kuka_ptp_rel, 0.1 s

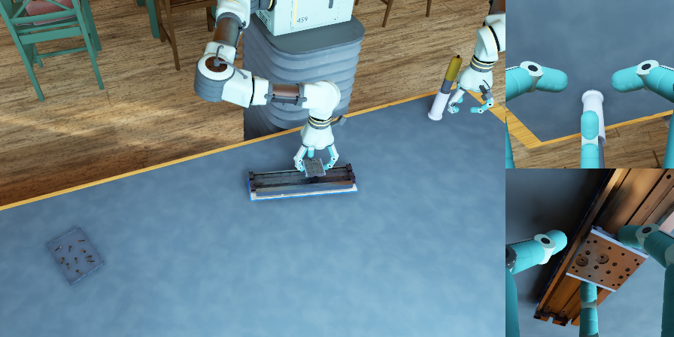R joints 83 36 -99 109 -129 96 -118, 456 -153 64, 0 -1 -100, 96 -28 0, 58, tips 0 -32 146, 34 18 147, -35 19 146. L joints 110 54 -124 104 -106 83 -60, 478 333 137, 0 0 -100, 14 -99 0, 43, tips 0 29 133, 26 -15 133, -26 -15 133. Torso joints 336. Base. Camera 1216 -636 986, -63 24 -73, 36 93 0

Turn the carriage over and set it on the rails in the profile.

R: PTP_REL {A1 -0.60, A2 -0.21, A3 -0.24, A4 -0.36, A5 -0.39, A6 -0.54, A7 0.25}
R: GRIP(42.8)
L: GRIP(43.3)
